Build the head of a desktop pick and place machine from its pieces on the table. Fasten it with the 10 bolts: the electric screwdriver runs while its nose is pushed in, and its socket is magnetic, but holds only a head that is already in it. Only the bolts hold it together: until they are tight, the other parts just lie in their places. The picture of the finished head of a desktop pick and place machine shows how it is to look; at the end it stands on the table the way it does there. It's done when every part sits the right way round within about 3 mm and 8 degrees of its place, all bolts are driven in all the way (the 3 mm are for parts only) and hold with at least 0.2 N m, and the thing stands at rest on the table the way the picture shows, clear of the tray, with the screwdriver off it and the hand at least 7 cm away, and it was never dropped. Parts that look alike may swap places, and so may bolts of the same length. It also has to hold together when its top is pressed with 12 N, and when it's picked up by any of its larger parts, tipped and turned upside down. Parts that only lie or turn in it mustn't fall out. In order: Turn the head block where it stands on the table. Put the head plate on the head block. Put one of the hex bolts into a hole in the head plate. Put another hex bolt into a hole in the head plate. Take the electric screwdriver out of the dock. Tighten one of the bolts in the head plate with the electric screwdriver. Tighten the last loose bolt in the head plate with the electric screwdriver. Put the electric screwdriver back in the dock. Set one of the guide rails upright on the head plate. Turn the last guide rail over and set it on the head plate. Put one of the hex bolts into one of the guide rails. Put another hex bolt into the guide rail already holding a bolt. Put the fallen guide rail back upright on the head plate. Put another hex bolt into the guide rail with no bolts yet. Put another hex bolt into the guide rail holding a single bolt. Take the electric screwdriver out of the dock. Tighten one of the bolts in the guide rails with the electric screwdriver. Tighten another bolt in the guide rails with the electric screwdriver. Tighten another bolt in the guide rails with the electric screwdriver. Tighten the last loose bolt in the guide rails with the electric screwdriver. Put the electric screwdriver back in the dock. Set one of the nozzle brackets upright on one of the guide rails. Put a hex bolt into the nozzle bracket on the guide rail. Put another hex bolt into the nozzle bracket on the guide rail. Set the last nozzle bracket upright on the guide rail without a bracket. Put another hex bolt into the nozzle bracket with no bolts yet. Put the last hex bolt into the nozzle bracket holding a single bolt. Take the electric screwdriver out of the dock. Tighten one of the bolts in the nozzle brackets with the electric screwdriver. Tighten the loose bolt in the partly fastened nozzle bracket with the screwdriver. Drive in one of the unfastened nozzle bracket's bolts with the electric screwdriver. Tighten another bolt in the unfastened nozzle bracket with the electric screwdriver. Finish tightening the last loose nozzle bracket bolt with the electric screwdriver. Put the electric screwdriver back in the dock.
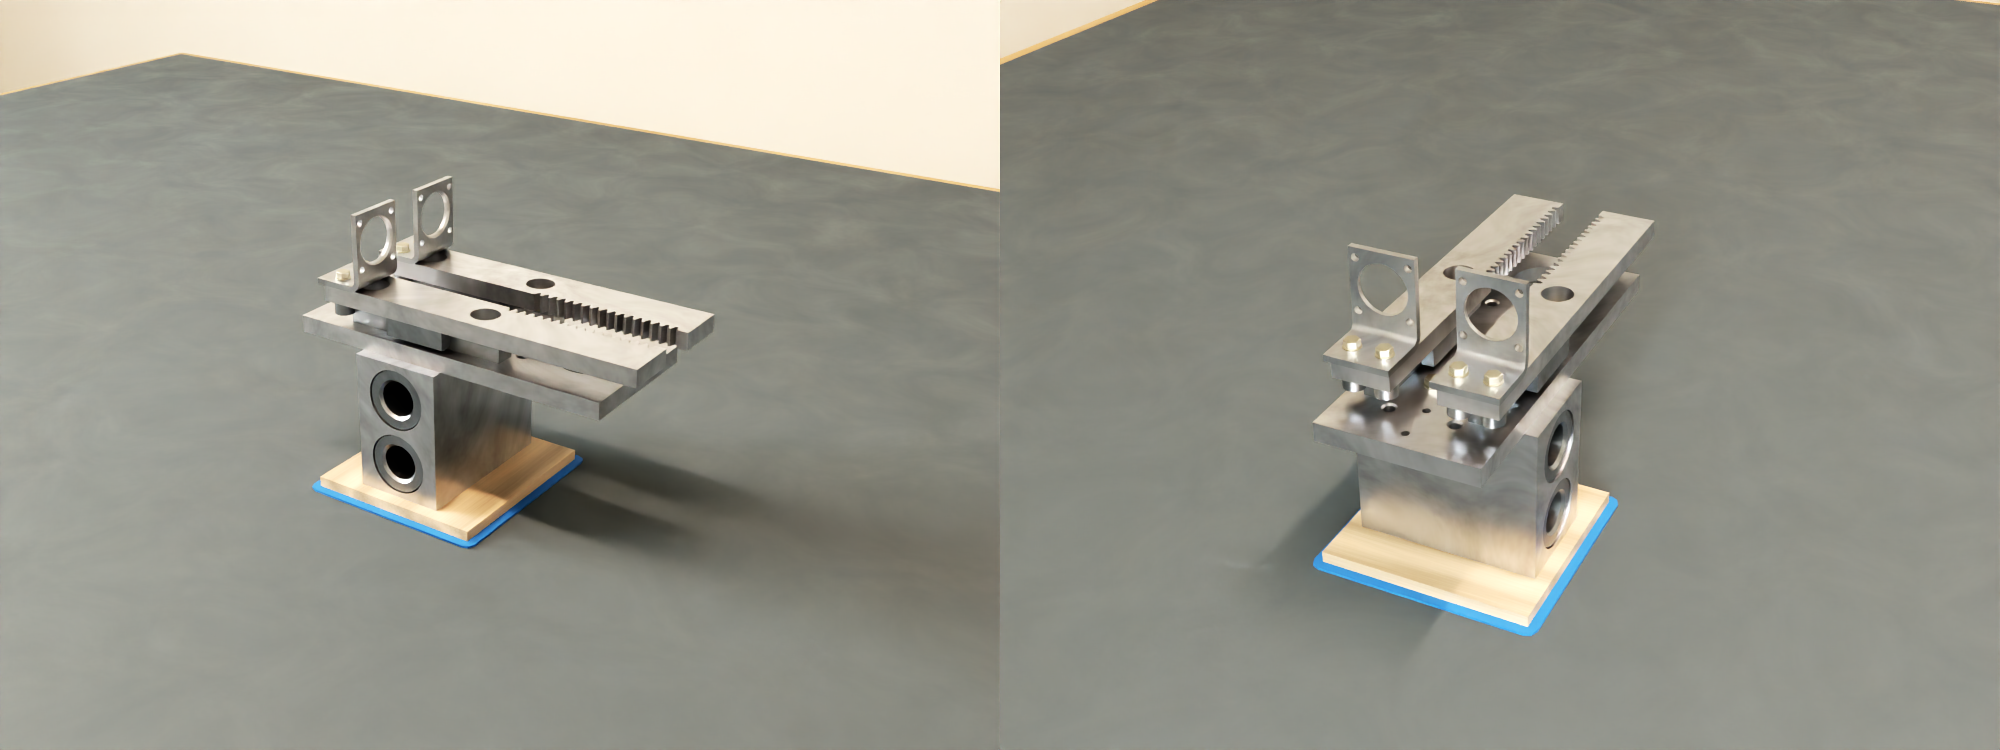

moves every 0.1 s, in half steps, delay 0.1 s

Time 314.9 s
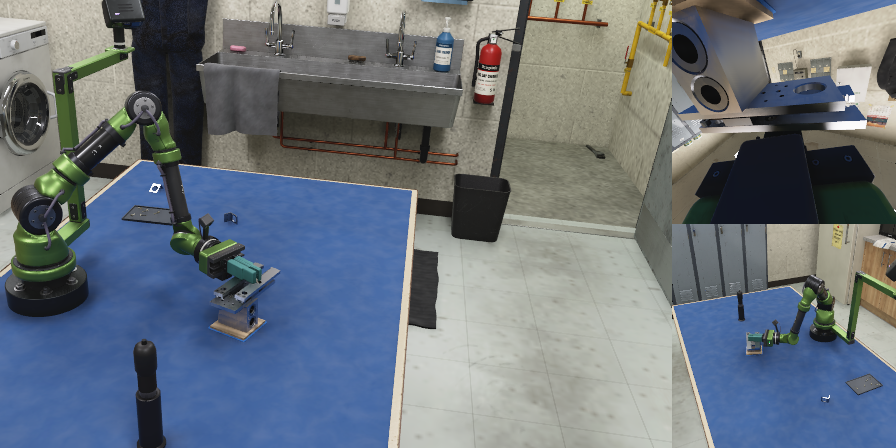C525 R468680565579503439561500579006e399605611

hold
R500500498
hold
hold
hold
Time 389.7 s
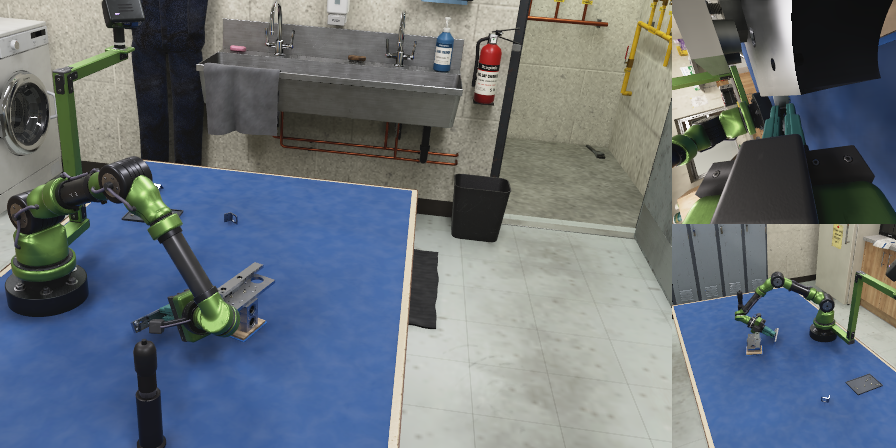C525 R421700554440542568534591474009e409620542

R500516500
R500510500
R500506502
hold
hold
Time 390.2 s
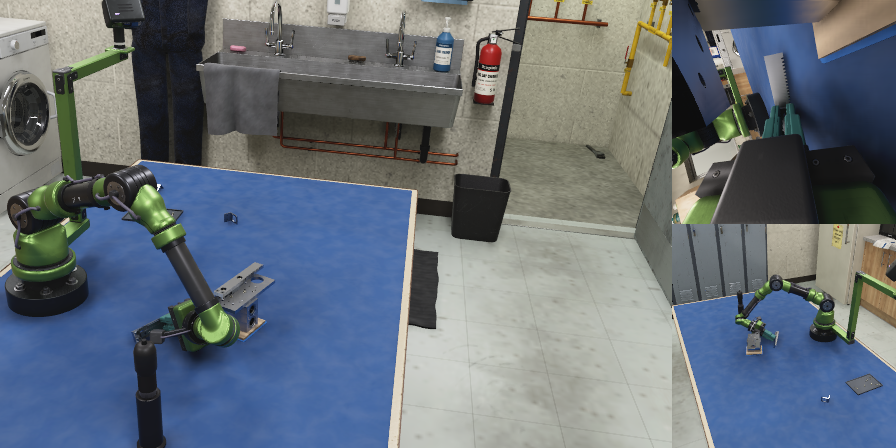C525 R421704554440541568533591475009e411624542

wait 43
R500502502500500498514
R500502502500500498503
hold
R504502499
R507502494
R508502490
R508502488
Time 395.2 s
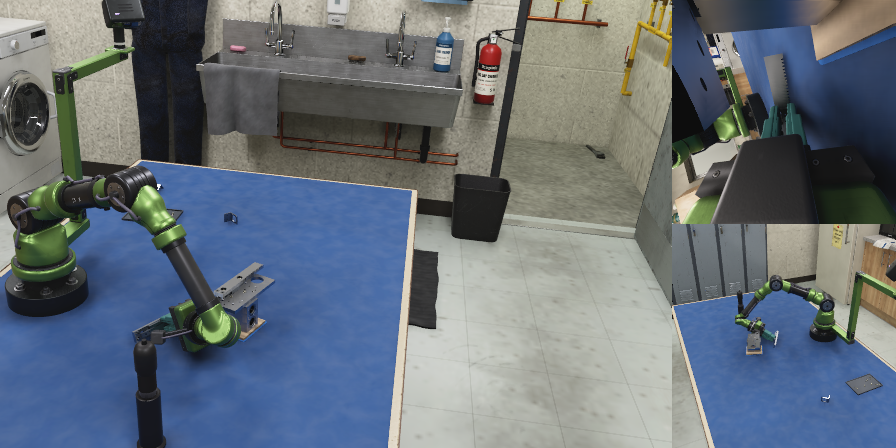C525 R422705553440542568534591475012e411625541

R510500488
R511498485
R513492485
R513476485498500498500
R509450486493496497500
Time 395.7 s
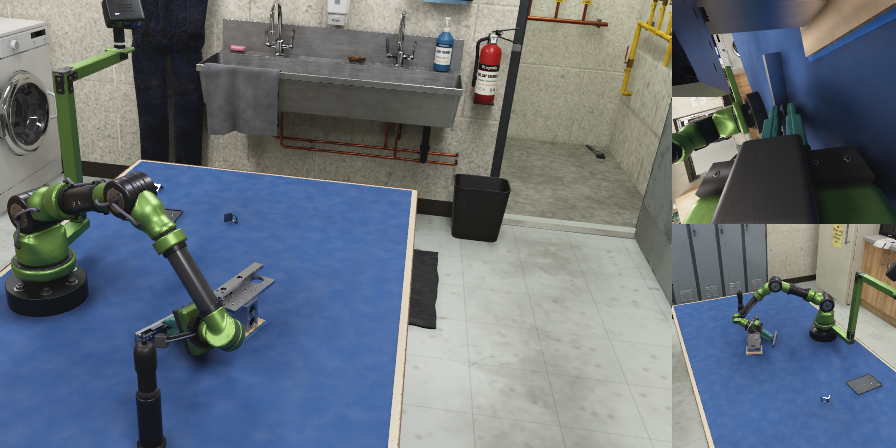C525 R425703550440542568534591474012e410626540

R502426489489492494500
R491414498482488489500
R485418505474484485516
R481444508465480479500
R482476512457480470500
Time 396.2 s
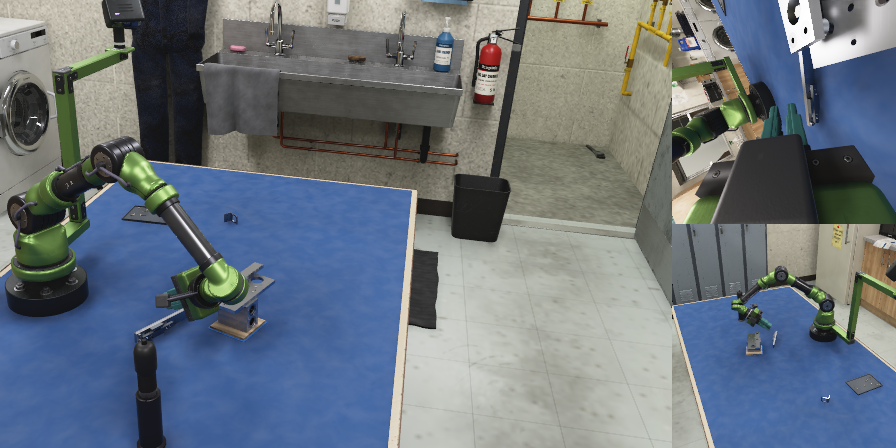C525 R424684549439559553546581463012e401603551

R489508517455482460500
R498528521456488454500
R505534525457494450500
R509534527463500446500
R514534528468504445500
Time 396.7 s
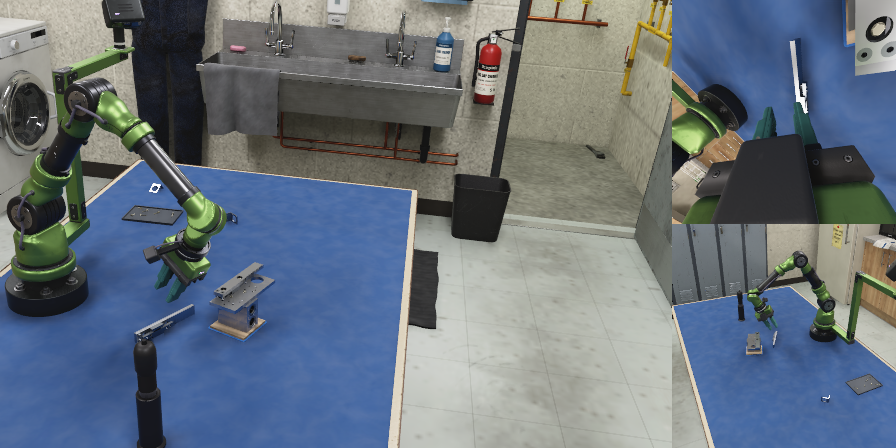C525 R422688555467593515575536445028e382585568

R513534526476506450500
R510536520485504464500
R508536511492502479500
R505526503496500491500
R502514500
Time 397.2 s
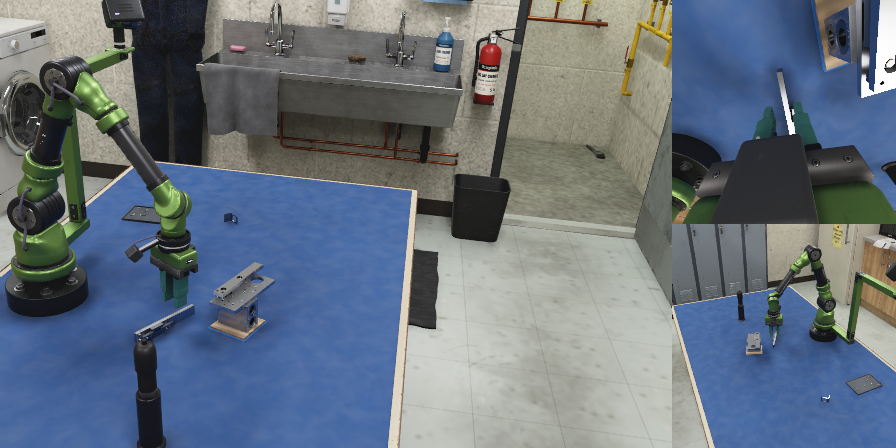C525 R425697560499600500579501439028e375581572

hold
hold
R500500500
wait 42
R500504500
R500512500
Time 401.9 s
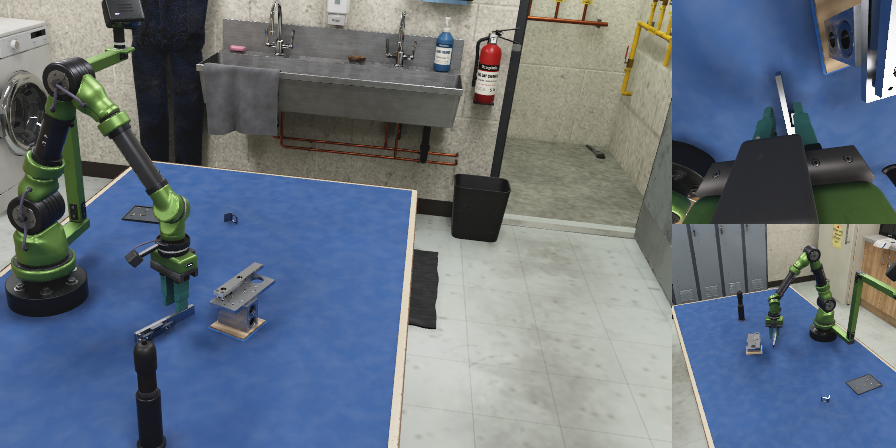C525 R425699560500600500579500439028e376582572

R500518502
R498518502
R498518500
R500516498
R502512500
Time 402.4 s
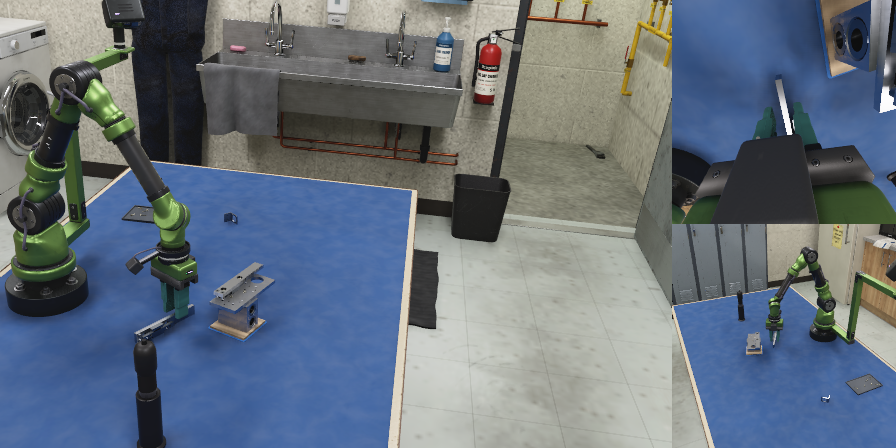C525 R425703560500600500579500439028e379583571

R502508500
R500504500
hold
hold
R500500500500500500472
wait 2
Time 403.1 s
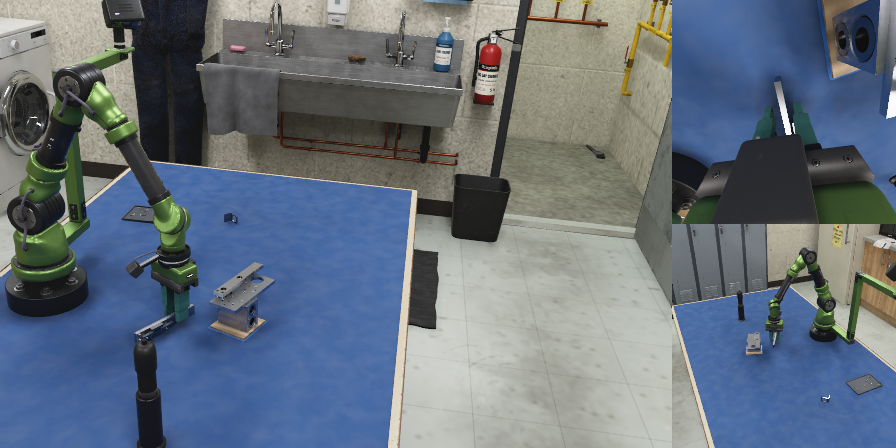C525 R425705560500600500579500439028e381584571

hold
hold
hold
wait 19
R500498500
R500486500
